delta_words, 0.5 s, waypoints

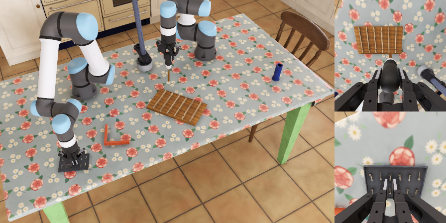R -474 1351 931, 0 100 -1, -99 0 -11, 10. L -8 1082 1403, 0 100 0, -89 0 45, 36. Camera 2151, -1 73 68, 100 1 0

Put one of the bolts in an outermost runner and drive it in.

R down 12 tipaway 0 L up 1 tipaway 0 close 9
